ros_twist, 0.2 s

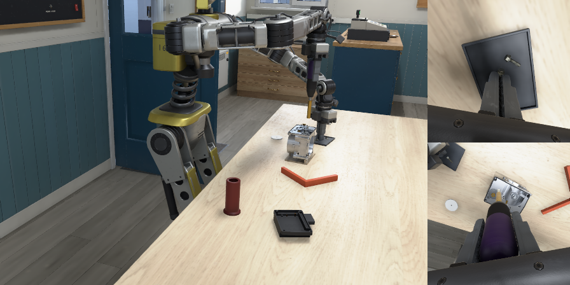R 419 97 1057, 1 0 -100, 55 -83 0, 35. L 450 301 775, 0 0 -100, 78 -63 0, 3. Base. Camera 616 -1488 1338, -31 89 -33, 94 34 3

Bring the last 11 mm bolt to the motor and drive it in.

right_twist: {linear: {x: 0.000, y: 0.000, z: 0.000}, angular: {x: 0.00, y: 0.00, z: 0.00}}
right_gripper: {position: 0.025}
left_twist: {linear: {x: 0.000, y: 0.000, z: 0.000}, angular: {x: 0.00, y: 0.00, z: 0.00}}
left_gripper: {position: 0.000}
cmd_vel: {linear: {x: 0.000, y: 0.000}, angular: {z: 0.00}}
